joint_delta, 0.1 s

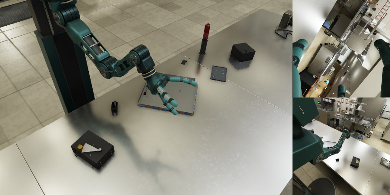R joints -7 53 83 1 -100 -5, 780 98 302, 95 19 -24, 23 8 97, 148, tips 0 -84 152, 73 42 153, -73 42 153. Torso joints 565. Base. Camera 1175 -422 932, -55 47 -69, 66 75 0

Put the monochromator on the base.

R538491518483492295500t500501500i500500500m500500500 B500500500
